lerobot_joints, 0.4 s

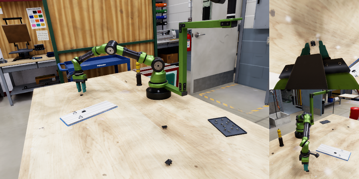R joints 25 61 -28 55 3 81 66, 454 -351 38, 0 0 -100, -66 75 0, 34. Camera 621 1013 473, -38 -86 -33, -90 43 -8
{"j1.pos": 25.2, "j2.pos": 60.9, "j3.pos": -27.7, "j4.pos": 55.4, "j5.pos": 2.7, "j6.pos": 81.4, "j7.pos": 66.0, "grip.pos": 36}

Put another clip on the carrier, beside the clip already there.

{"j1.pos": 25.2, "j2.pos": 61.4, "j3.pos": -27.6, "j4.pos": 55.4, "j5.pos": 2.9, "j6.pos": 80.9, "j7.pos": 66.3, "grip.pos": 36}
